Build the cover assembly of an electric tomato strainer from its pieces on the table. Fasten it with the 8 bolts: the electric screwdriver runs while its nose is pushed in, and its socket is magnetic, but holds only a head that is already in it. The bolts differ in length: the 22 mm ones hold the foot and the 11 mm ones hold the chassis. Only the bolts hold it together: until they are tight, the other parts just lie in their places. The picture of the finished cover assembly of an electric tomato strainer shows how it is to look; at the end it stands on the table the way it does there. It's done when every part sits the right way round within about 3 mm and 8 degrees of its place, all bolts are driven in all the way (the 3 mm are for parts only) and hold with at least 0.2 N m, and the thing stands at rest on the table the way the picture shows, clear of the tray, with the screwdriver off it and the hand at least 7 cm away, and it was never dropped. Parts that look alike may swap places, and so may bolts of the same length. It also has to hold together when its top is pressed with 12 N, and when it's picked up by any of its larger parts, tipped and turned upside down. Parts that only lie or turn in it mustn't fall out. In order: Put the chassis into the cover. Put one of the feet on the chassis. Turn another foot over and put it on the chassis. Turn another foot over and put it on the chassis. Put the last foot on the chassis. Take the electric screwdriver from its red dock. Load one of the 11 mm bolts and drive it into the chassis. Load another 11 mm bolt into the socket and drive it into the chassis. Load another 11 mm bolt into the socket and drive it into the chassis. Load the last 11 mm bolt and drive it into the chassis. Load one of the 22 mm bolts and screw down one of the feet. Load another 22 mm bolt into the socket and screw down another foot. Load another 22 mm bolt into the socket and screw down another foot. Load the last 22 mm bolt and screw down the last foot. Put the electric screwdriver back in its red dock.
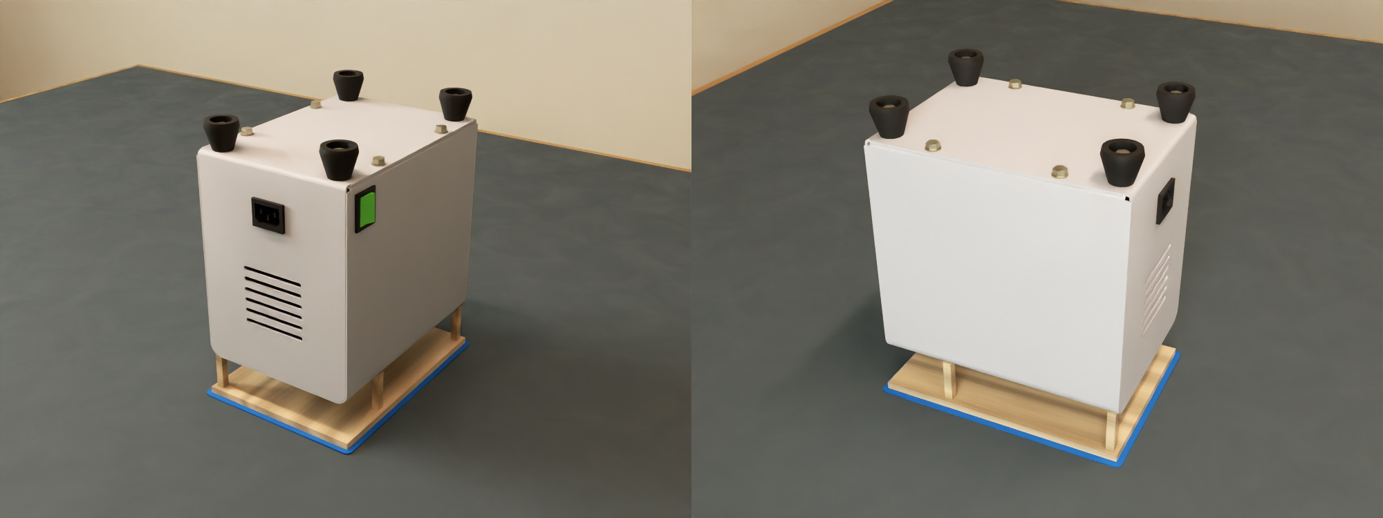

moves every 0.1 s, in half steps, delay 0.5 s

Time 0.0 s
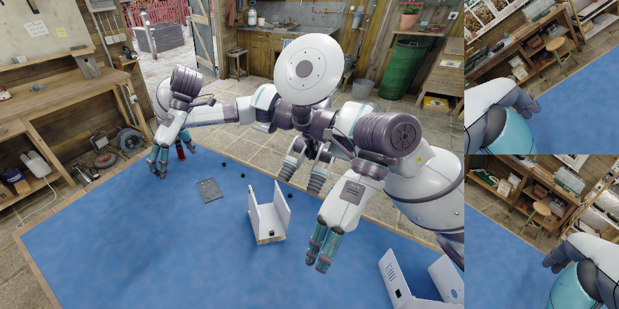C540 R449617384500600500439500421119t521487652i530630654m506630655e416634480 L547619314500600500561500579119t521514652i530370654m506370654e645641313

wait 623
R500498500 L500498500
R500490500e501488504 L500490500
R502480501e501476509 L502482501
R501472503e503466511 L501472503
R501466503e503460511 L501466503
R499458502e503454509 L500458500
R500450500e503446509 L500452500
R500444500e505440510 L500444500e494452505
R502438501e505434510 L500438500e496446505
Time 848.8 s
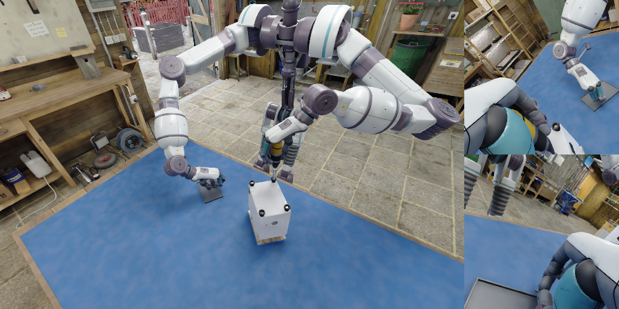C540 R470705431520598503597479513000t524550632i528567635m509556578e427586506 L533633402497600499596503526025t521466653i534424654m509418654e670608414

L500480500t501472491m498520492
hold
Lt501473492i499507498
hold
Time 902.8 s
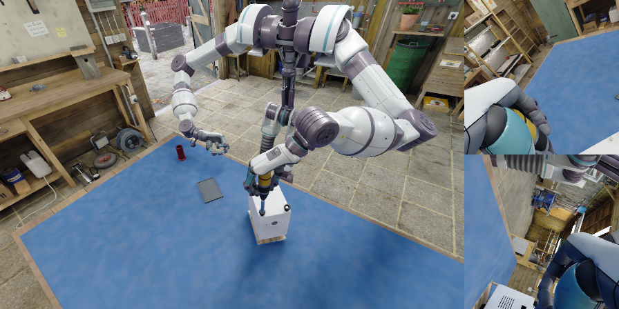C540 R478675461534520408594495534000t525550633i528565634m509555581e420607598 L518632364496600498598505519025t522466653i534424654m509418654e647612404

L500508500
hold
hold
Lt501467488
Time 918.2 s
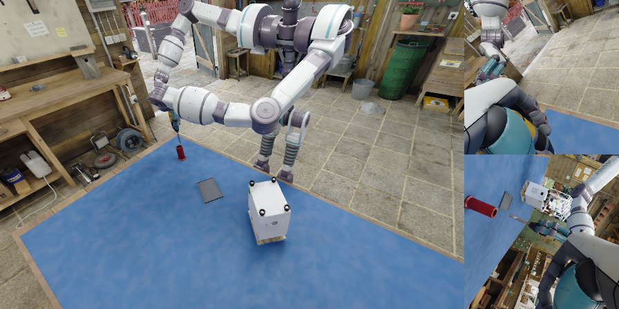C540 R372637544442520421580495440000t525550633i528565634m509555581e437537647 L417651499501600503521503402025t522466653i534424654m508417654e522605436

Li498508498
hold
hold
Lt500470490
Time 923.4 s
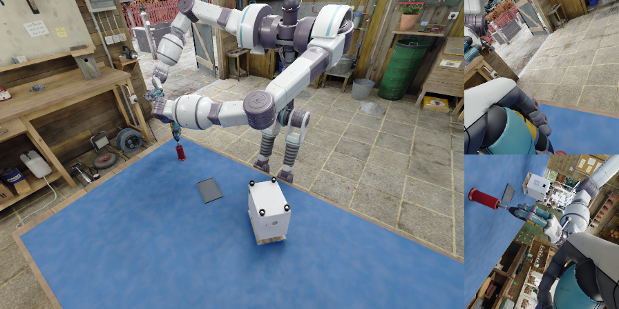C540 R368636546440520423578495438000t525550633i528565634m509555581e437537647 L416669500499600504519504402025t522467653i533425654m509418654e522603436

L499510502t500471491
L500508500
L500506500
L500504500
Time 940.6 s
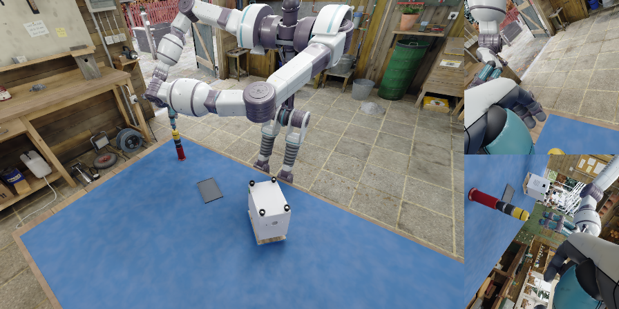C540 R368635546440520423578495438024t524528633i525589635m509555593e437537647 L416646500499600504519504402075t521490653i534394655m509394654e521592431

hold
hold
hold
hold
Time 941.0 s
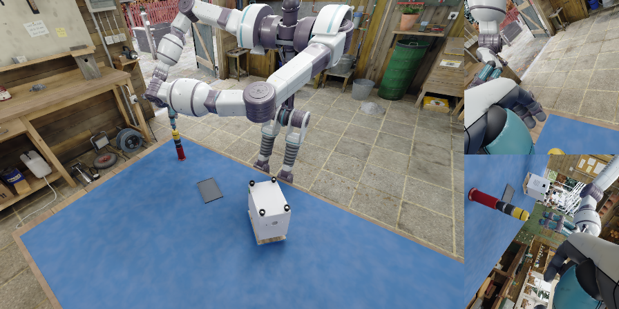C540 R368635546440520423578495438024t524528633i525589635m509555593e437537647 L416646500499600504519504402075t521490653i534394655m509394654e521592431

done
